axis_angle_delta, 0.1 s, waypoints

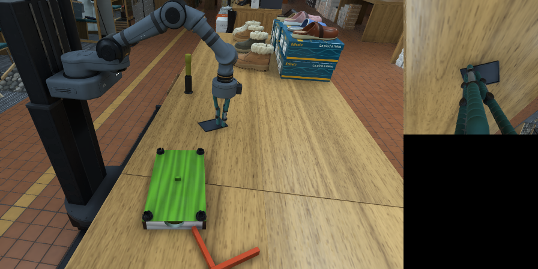R 663 17 28, 0 0 -100, -42 -91 0, 16. Base. Camera 708 -931 610, -12 81 -57, 99 15 2

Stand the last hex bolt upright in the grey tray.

position: -0.1 0.0 0.6; rotation: 0.38 0.93 -0.05 0.4; gripper: 4.2
base: 0.0 0.0 0.0
